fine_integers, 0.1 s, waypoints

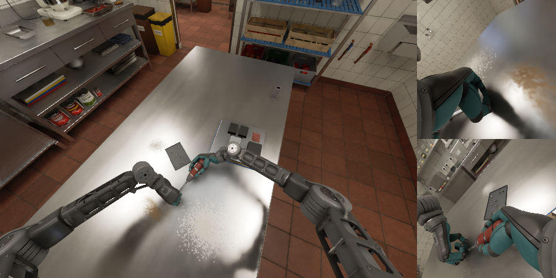R 445 72 812, -75 59 -30, 66 65 -37, 27, tips 14 26 124, 23 67 125, 6 68 126, -11 43 56. L 338 164 759, 10 -11 -99, 65 76 -2, 0, tips 18 -39 106, 20 -52 108, 6 -44 69, -10 -42 61. Base. Head 1 58. Camera 228 1 1476, 52 1 -85, 1 -100 0
44476,7248,81230,-9509,-16162,-1837,2681,1450,2595,12433,2340,6722,12516,568,6829,12560,-1056,4293,5571,33759,16439,75861,10432,28253,-1071,0,1756,-3930,10634,1971,-5213,10768,609,-4403,6896,-1009,-4153,6131,0,0,0,121,10200

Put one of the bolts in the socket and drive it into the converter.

44514,7268,81321,-9512,-16165,-1840,1218,1902,5593,11330,2155,5115,12009,626,5405,11934,-1051,4292,5569,33791,16470,75964,10434,28251,-1069,0,1744,-4035,10607,1903,-5006,10684,597,-4410,6872,-1005,-4151,6054,6,-1,1,228,10236
